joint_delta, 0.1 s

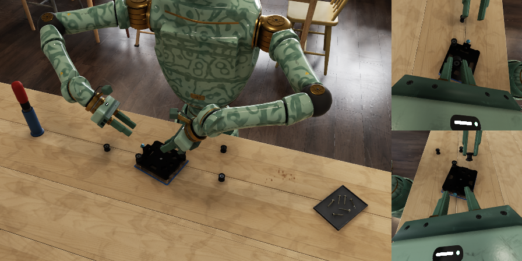R joints 98 63 -104 112 -58 46 -100, 462 -143 120, 0 82 -58, 96 16 22, 37. L joints 96 36 -95 104 -89 50 -52, 498 2 123, 0 -69 -73, -99 10 -9, 21. Torso joints 229. Base. Camera 1168 294 917, -68 -20 -71, -30 95 2

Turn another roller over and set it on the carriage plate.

R594484426508386537559505 L570441449462453585516494 B500500500
